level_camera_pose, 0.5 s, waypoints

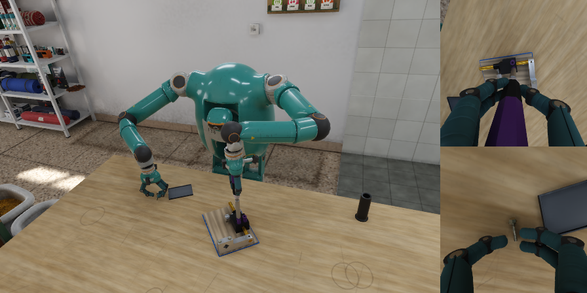R -374 891 1037, 4 100 0, 100 -4 -5, 17, tips 0 -17 130, 12 17 131, -12 16 131. L 1 687 809, 1 100 2, 12 2 -99, 16, tips 0 16 145, 12 -15 146, -12 -19 146. Base. Camera 906, -5 53 85, 100 9 0
R406723509504600500600496495017t500500500i500500500m500500500 L500672452501600502512502401016t500500500i500500500m500500500 B500500500

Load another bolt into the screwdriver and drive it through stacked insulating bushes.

L500673452501600502512502401001t500471485i500524488m500524490
